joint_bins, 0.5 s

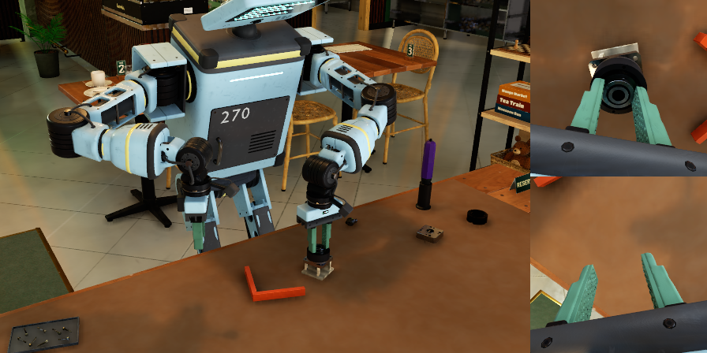R joints 96 65 -85 114 82 -86 -11, 430 -330 172, 0 0 -100, 86 -50 0, 48. L joints 101 5 -106 78 85 -72 74, 481 -17 81, 1 0 -100, 0 -100 0, 31. Torso joints 465. Camera 1559 -826 870, -78 47 -40, 52 86 -1

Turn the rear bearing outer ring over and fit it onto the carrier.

128 128 128 128 128 128 128 111 128 128 129 126 130 127 126 106 128
